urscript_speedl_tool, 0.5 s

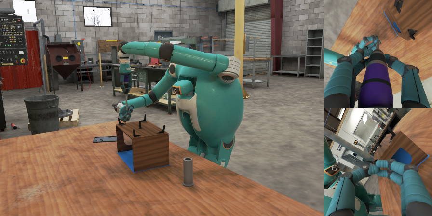R -203 379 1672, 37 0 -93, -56 80 -22, 0, tips 0 -4 129, 12 4 130, -12 4 130. L -217 228 1675, -3 100 2, -31 1 -95, 21, tips 0 19 144, 12 -19 146, -12 -17 146. Base. Camera 1319, -1 20 98, 100 3 0

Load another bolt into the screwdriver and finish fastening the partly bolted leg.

speedl(in_tool([0.000, 0.000, 0.000, 0.00, 0.00, 0.00]), a=5) # right
rq_move(255) # right
set_thumb([0.000, 0.000, 0.000]) # right
set_index([0.000, 0.000, 0.000]) # right
set_middle([0.000, 0.000, 0.000]) # right
speedl(in_tool([0.009, 0.001, 0.007, 0.00, 0.00, 0.00]), a=5) # left
rq_move(243) # left
set_thumb([0.000, 0.000, 0.000]) # left
set_index([0.000, 0.000, 0.000]) # left
set_middle([0.000, 0.000, 0.000]) # left
set_base([0.000, 0.000, 0.000])
